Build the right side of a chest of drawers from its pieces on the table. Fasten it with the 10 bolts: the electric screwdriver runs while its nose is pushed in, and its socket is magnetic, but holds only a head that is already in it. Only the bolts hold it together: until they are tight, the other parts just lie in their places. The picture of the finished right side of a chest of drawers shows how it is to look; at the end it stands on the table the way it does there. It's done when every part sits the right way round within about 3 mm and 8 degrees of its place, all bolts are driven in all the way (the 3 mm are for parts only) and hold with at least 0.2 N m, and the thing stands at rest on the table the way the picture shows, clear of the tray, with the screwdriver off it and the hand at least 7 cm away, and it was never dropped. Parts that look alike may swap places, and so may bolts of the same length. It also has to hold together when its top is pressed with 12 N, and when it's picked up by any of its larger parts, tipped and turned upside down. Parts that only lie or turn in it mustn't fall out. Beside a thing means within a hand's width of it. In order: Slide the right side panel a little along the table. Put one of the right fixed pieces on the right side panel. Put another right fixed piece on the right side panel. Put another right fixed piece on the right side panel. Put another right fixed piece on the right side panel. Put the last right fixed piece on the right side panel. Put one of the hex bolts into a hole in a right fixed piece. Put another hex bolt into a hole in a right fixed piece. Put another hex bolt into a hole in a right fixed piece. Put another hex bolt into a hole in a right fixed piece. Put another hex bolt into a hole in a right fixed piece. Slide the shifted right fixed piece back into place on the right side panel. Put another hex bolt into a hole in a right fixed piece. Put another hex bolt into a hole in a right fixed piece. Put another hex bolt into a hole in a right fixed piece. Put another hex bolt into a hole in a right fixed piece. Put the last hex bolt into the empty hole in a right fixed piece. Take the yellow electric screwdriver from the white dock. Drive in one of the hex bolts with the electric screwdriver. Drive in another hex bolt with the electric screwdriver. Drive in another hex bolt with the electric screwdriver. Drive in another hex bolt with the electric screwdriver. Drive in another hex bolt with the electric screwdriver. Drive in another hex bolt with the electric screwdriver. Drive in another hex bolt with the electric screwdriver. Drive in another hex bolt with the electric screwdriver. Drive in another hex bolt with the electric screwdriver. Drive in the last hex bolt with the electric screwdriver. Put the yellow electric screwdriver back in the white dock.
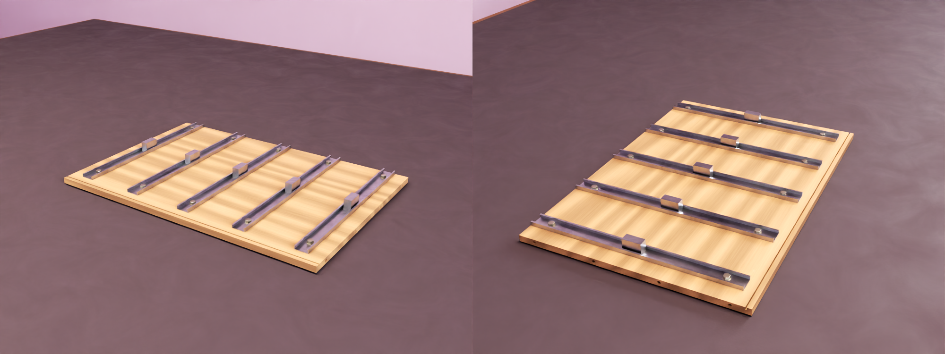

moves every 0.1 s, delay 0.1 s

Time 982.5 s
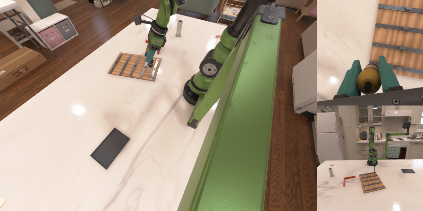C560 R486594373461592495488501599033e564501340

hold
hold
hold
hold
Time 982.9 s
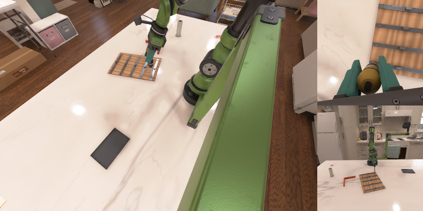C560 R486595373460592495488501599033e564501340

hold
hold
hold
hold
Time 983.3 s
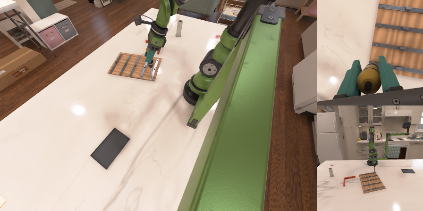C560 R486595373461592494487501599033e564501340

hold
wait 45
R501504499
R501503500
R501502500
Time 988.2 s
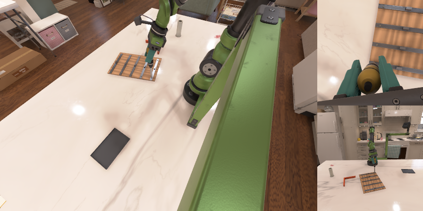C560 R486595373460592495488501599033e564501340

R502501502498500500500
R503500504496500501500
R503501507494500502500
R504502509493500503500
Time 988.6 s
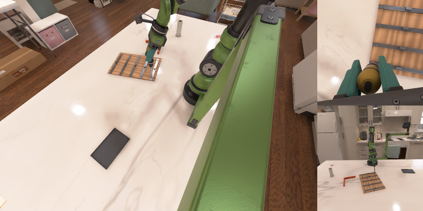C560 R487594374459591491488504599033e563500341

R505502510491501504500
R506502511491501504500
R505502512491500504500
R505503512490500504500
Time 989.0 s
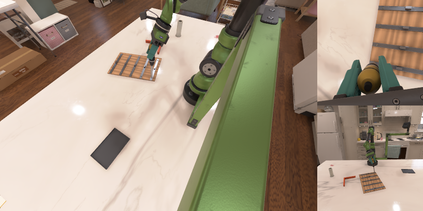C560 R489594378454587481488515598033e560500344

R505503512490500504500
R505504511491500504500
R505505511491500504500
R505505511490500504500
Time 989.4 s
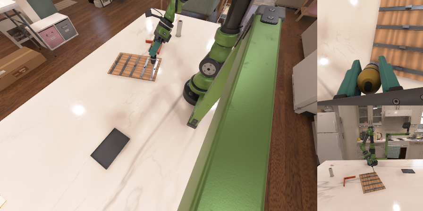C560 R491595383450581469486528595033e553500350

R505506510490500504500
R505506509491500504500
R505505509491500504500
R504505509491500504500
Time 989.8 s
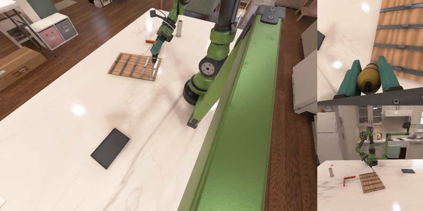C560 R493596388445572458484540590033e545502359

R504504509491500503500
R504503509492500503500
R504500508495500502500
R503496508
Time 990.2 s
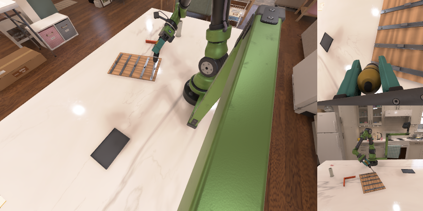C560 R495598392441563450482550585033e539506368

R500492510502500499500
R498489512506500498500
R495487515509499497500
R493487518512499496500
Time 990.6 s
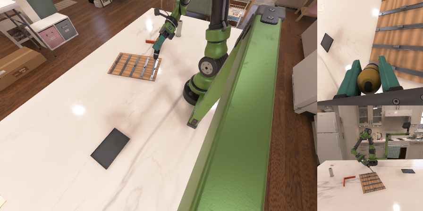C560 R495596396442565451482548586033e540506368

R490488519514500495500
R490489520514500494500
R490492520514500494500
R490495519514501494500
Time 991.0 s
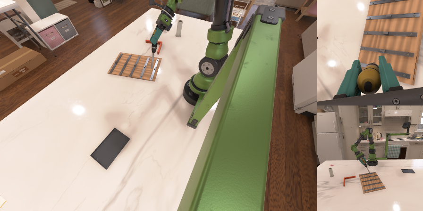C560 R491591404448577464484532593033e542504363

R489497518514501494500
R489497518513502494500
R490498517512502495500
R491499515511502495500
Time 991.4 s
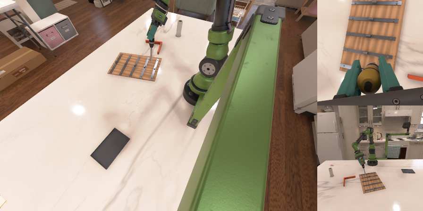C560 R487589412455587482488514598033e541503360

R493500512509501496500
R495501508506501497500
R497501504503501498500
R498500501
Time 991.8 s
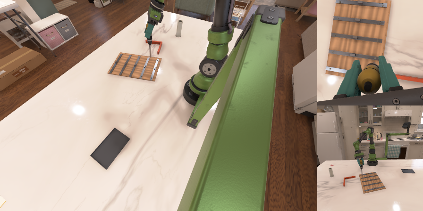C560 R484589417460591495490502600033e540503359

hold
R500499500
hold
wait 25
R497501500
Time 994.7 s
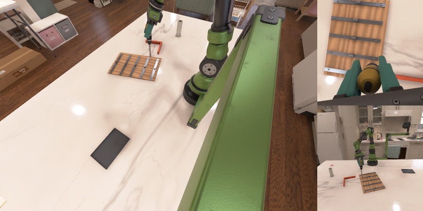C560 R483589418461592495491501600033e540503359

R493502500
R490503500
R490504500
R493504500
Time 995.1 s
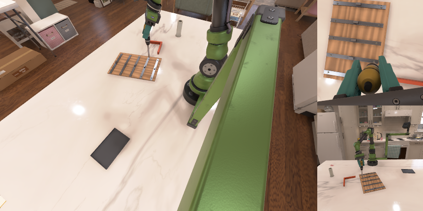C560 R480591418461592495491501600033e538504360

R497504501
R499503501
R500503500
R501503500
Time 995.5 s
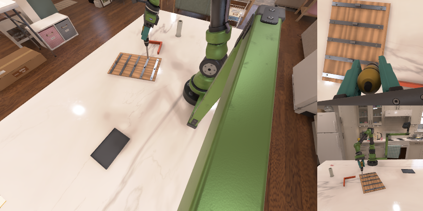C560 R478593418461592495491501600033e536504361

R501503500
R501504500
R501506499
R501506499
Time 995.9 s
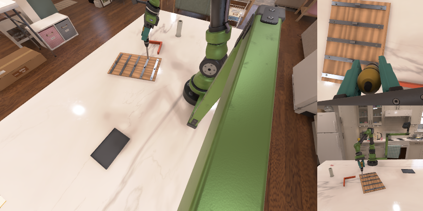C560 R479593418460592495491501600033e536505361

R501506499
hold
R500504499
R500505500
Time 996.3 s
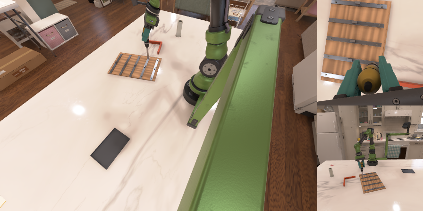C560 R479594418461592495490501599033e536505361

hold
hold
R500505500
hold
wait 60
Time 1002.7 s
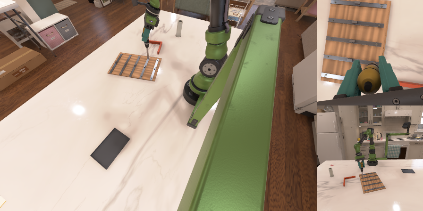C560 R479595418461592495491501600033e536505362

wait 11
R500504499
R500503499
R501502500501500501500
R502501501500500502500
R503499503498500503500
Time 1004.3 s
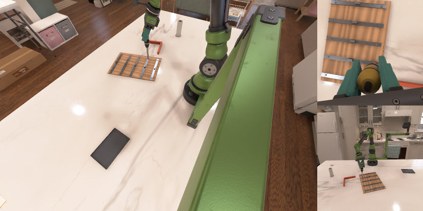C560 R479594418460592495491501600033e536505361

R504499505496500504500
R506500507495500506500
R508500508494500507500
R508501509493500508500
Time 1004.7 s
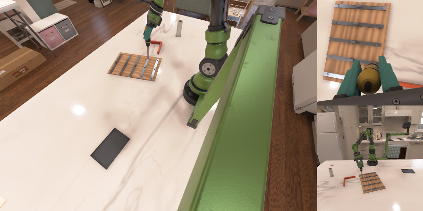C560 R482594420454588489491507599033e536505364

R508501510493500508500
R508501509493500508500
R508501509494500508500
R508502509493500508500
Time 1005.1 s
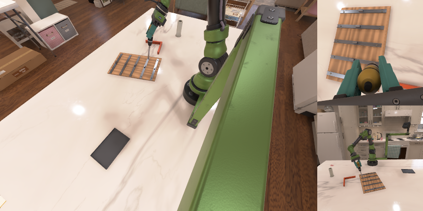C560 R486594424444580479489518598033e536508372

R509503510493501508500
R509504509493501508500
R508504508493500508500
R507504508493500507500
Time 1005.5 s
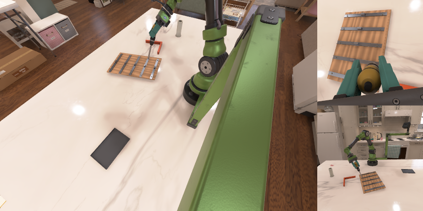C560 R489595428436572472487526596033e536511379

R506505508493500507500
R507506508492501508500
R508506507493501508500
R507505507494501506500
